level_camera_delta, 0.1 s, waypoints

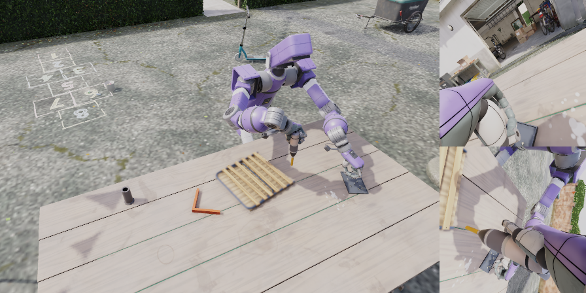R 361 779 922, 65 64 -41, 34 24 91, 0, tips 69 93 79, 21 49 93, 5 42 78, -13 45 54. L 628 981 925, 11 98 -16, -64 19 74, 0, tips 18 -40 106, 19 -53 108, 7 -44 68, -10 -42 60. Base. Camera 1063, -1 64 76, 100 1 0

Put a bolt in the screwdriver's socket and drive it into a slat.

R536525517504488496500t495502501i500497493m500501494r500501498 L483492512503523479500t500499499i500503499m500500500r500500499 B500501500
